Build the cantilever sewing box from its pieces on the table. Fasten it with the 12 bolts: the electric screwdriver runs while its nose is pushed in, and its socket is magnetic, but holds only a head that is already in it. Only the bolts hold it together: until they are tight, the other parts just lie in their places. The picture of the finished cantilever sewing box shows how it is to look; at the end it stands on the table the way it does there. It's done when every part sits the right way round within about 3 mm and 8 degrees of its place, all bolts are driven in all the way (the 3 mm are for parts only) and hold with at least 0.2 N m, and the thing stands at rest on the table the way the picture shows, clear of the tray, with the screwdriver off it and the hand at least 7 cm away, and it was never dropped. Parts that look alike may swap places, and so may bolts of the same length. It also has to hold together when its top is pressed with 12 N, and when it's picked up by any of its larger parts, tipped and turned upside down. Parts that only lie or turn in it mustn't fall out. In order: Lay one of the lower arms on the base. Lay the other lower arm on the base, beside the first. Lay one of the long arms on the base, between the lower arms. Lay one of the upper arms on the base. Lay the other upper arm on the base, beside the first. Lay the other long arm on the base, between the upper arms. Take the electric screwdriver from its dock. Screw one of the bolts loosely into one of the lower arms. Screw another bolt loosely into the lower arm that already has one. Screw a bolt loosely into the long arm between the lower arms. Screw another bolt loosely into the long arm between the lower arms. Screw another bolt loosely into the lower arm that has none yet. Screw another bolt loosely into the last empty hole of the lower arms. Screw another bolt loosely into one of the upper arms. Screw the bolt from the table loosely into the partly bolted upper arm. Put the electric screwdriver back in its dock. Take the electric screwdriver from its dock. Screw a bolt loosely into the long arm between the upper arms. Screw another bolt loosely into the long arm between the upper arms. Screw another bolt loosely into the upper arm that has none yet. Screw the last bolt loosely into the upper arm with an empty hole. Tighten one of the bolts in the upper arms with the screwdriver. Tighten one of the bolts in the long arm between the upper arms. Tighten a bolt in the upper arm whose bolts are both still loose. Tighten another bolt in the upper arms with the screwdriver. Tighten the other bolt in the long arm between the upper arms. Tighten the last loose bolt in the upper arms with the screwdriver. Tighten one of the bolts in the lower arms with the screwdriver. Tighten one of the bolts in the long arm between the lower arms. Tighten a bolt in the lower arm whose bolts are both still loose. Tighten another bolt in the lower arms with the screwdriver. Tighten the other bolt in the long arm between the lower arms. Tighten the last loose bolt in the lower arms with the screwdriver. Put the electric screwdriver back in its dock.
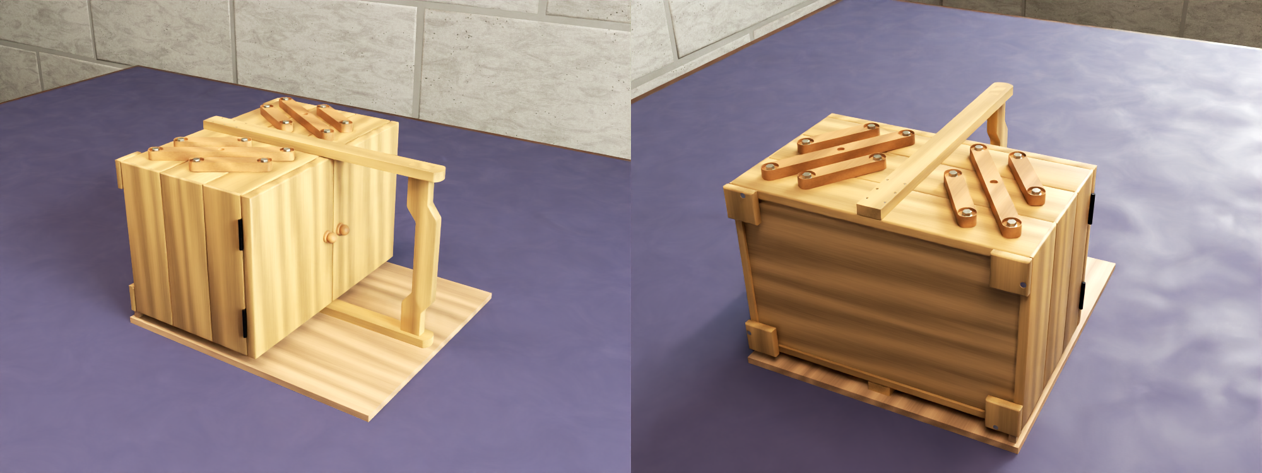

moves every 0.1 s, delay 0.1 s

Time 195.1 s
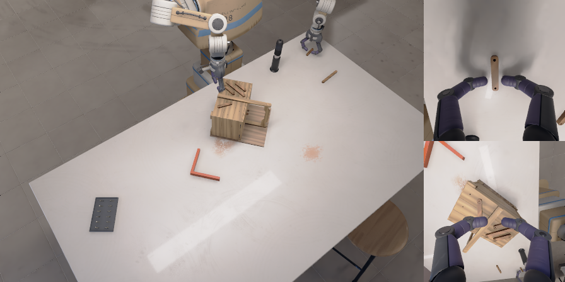C557 R506780498500600499469501595022t500481630i500519631e455702520 L637843618499600497578499437022t500519630i500481631e647743664

L500504500
L500503500
L499503500
L499498500
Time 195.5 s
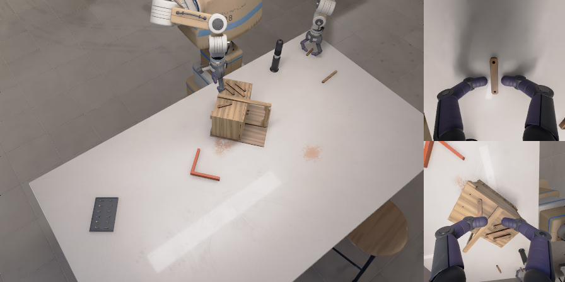C557 R506780498501600499469501595022t500481630i500519631e455702520 L637845618499600497578499437022t500519630i500481630e647744663

hold
hold
hold
hold
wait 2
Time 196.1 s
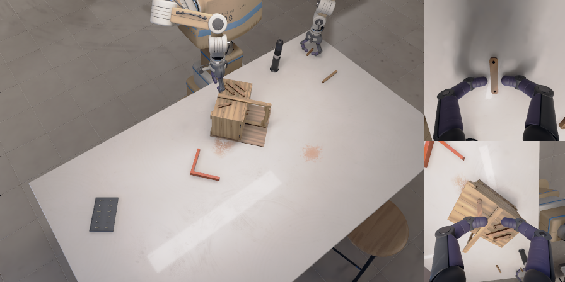C557 R506780498500600499469501595022t500481630i500519631e455702520 L637845618499600497578499437022t500519630i500481630e647744663

L499499501
L499500501t500494500i500505500
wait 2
Lt500497500i500504500
Li500504500
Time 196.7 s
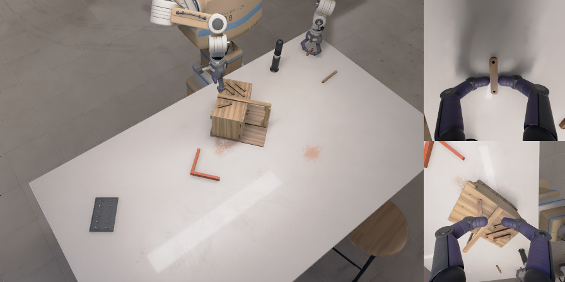C557 R506780498501600499469501595022t500481630i500519631e455702520 L637845618499600497578499437012t500514630i500485630e647744663

Lt500498500i500504500
Lt500500499i500503499
Lt500497497i500507496
Lt500494495i500512493
L500499500t500493496
